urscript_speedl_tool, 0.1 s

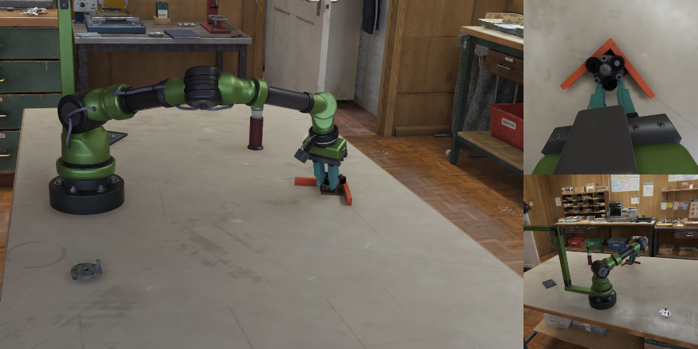R 190 595 1616, 16 94 30, 87 1 -50, 25. Camera 633, 2 34 94, 100 -5 0

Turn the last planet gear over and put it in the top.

speedl(in_tool([0.000, 0.000, 0.000, 0.00, 0.00, 0.00]), a=5)
rq_move(147)
